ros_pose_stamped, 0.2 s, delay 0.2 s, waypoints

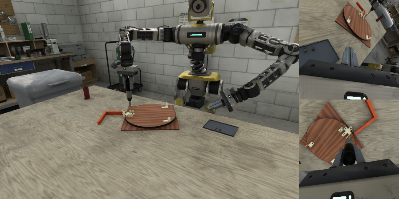R 508 -256 180, 1 0 -100, 0 -100 0, 31. L 388 177 82, 28 -82 -50, -75 -51 43, 2. Base. Camera 1280 329 481, -80 -47 -37, -49 87 -4
right_pose: {position: {x: 0.5080, y: -0.2563, z: 0.1797}, orientation: {x: 1.000, y: 0.001, z: 0.003, w: 0.002}}
right_gripper: {position: 0.0307}
left_pose: {position: {x: 0.3878, y: 0.1768, z: 0.0816}, orientation: {x: 0.808, y: -0.310, z: 0.320, w: 0.387}}
left_gripper: {position: 0.0016}
base: {forward: 0.0000, left: 0.0000, turn_left: 0.000}

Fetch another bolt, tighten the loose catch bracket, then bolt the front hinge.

right_pose: {position: {x: 0.5082, y: -0.2571, z: 0.1749}, orientation: {x: 1.000, y: 0.000, z: 0.004, w: 0.002}}
right_gripper: {position: 0.0207}
left_pose: {position: {x: 0.3832, y: 0.1614, z: 0.0943}, orientation: {x: 0.659, y: -0.421, z: 0.483, w: 0.392}}
left_gripper: {position: 0.0000}
